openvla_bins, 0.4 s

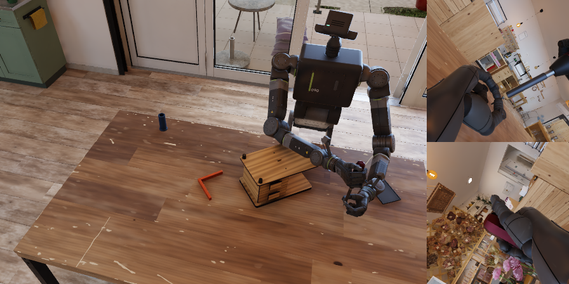R 578 111 1250, 90 1 -43, -36 56 -75, 0, tips 66 97 77, 21 33 81, 5 28 67, -11 26 61, -27 36 71. L 523 250 1400, -98 -6 -17, -8 -68 73, 0, tips 19 -41 106, 21 -54 107, 7 -45 62, -10 -43 56, -22 -42 51. Base. Camera 2065, -1 -73 -69

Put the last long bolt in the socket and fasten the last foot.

128 128 128 128 128 128 0 128 128 128 128 128 128 128 128 128 128 128 128 128 128 128 129 123 125 128 128 128 0 128 125 126 129 130 126 128 128 128 128 128 128 128 128 128 128 128 128
